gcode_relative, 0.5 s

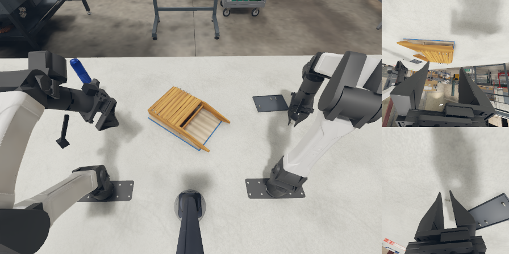R 301 -421 809, -13 -8 -99, 48 87 -13, 20. L 247 256 940, 45 -48 -75, 75 66 3, 70. Camera -90 -1 1392, 55 -1 -84, -2 -100 0

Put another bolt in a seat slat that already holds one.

T1 G91 G1 X14.0 Y-7.4 Z-7.9 A3.7 B5.0 C34.3 S19.7
